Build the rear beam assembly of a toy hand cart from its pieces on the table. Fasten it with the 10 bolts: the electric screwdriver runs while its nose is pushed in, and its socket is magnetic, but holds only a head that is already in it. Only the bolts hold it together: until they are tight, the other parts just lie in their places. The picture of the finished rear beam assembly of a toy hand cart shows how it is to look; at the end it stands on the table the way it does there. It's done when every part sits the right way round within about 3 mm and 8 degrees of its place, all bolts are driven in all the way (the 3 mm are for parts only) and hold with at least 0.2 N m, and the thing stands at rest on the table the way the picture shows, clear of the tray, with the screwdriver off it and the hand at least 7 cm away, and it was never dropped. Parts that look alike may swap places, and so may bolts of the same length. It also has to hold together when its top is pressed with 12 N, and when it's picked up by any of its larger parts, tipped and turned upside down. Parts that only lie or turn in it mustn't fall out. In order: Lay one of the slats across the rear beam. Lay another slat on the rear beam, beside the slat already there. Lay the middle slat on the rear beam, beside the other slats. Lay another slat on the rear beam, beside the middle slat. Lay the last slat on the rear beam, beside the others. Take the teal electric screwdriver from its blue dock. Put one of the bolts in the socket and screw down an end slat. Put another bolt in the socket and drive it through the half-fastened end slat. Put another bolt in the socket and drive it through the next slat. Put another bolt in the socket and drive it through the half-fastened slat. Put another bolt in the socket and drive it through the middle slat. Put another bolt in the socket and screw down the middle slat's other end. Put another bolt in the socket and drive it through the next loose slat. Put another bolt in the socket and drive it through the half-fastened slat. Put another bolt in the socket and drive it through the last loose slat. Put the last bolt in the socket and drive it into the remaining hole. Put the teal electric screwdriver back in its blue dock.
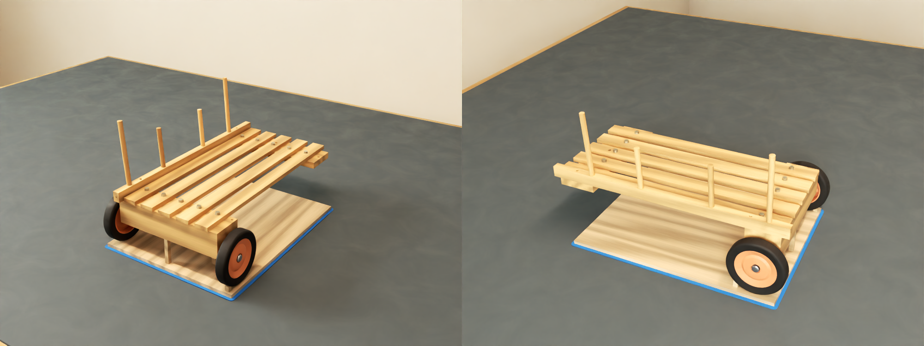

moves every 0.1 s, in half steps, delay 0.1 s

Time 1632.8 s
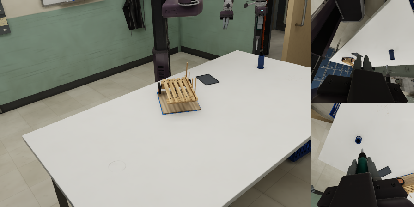C528 R660629723502600499489499401031e613519723 L623647811477576439593500464010e627535842

R533516508
R519510505
R508502502
hold
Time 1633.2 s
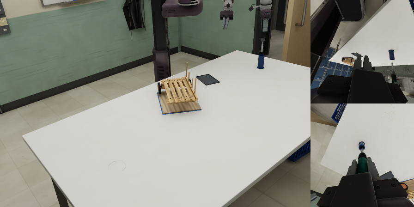C528 R668634725503600499489500401031e617526725 L623647811477576439593500464010e627535842

hold
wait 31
R496498499
R496502499
R496512499
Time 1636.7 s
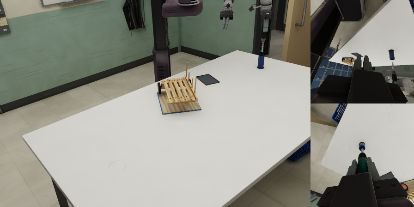C528 R668634725503600499489500401031e617527725 L623647811477576439593500464010e627535842

R496524501
R496538501
R496548501
R496554499
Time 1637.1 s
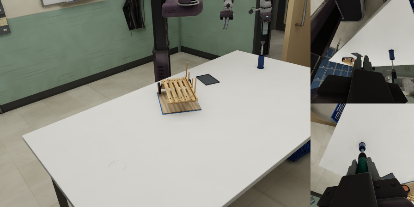C528 R668639725503600499489500401031e618531725 L623647811477576439593500464010e627535842

R496558499
R498550500
R496540499
R496528499
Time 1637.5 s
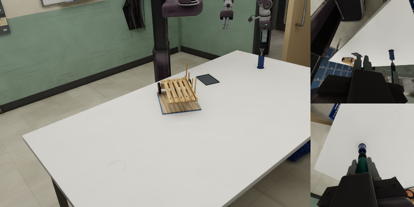C528 R668652725503600499489500401031e621541725 L623647811477576439593500464010e627535842

R498524500
R498516500
R498508500
R498502500
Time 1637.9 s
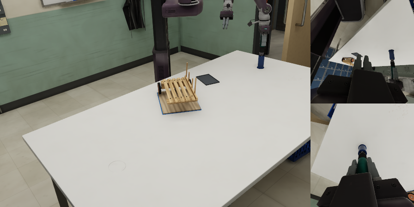C528 R668658725503600499489500401031e622546725 L623647811477576439593500464010e627535842

hold
hold
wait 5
R498498500
R498500500
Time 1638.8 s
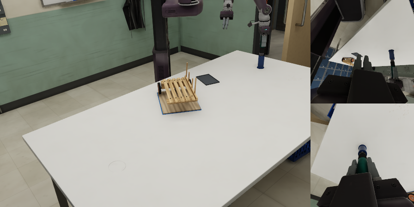C528 R668659725503600499489500401031e622547725 L623647811477576439593500464010e627535842

R496502499
R496502499
R498502500
R498502501
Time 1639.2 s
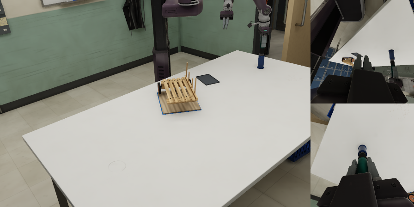C528 R668660725503600499489500401031e622548725 L623647811477576439593500464010e627535842

R498496500
hold
R496494499
hold
